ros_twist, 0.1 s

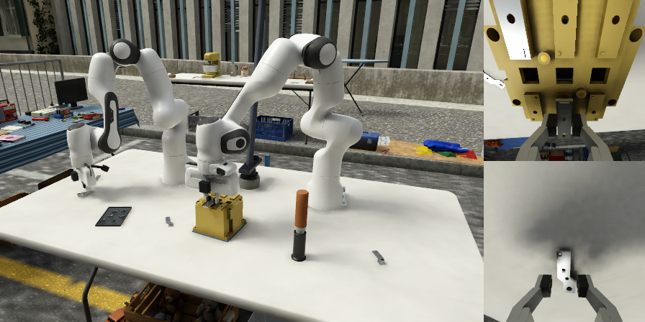R 348 -650 36, 0 0 -100, 48 88 0, 30. L 442 23 139, 0 1 -100, 10 99 1, 17. Camera 1435 523 689, -87 -34 -35, -36 93 0

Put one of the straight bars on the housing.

right_twist: {linear: {x: -0.002, y: -0.001, z: 0.000}, angular: {x: 0.00, y: 0.00, z: 0.00}}
right_gripper: {position: 0.030}
left_twist: {linear: {x: 0.001, y: -0.001, z: -0.013}, angular: {x: 0.00, y: 0.00, z: 0.00}}
left_gripper: {position: 0.008}
